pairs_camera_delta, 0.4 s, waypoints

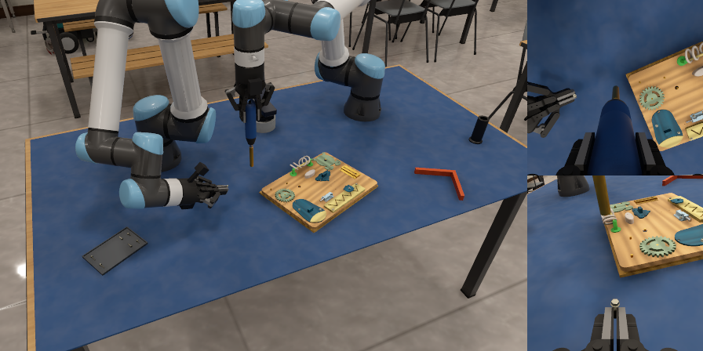R -130 43 1292, 74 -2 67, 53 63 -56, 2. L -36 -173 1199, 0 78 63, 95 -20 25, 32. Camera 925, 1 -78 -63

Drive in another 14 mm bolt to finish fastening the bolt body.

R: position x=+37 y=-23 z=+30 rotation rx=+0.8 ry=+0.3 rz=-15.2 grip=-2 | L: position x=-24 y=+11 z=+12 rotation rx=+0.0 ry=+5.4 rz=+5.1 grip=-32
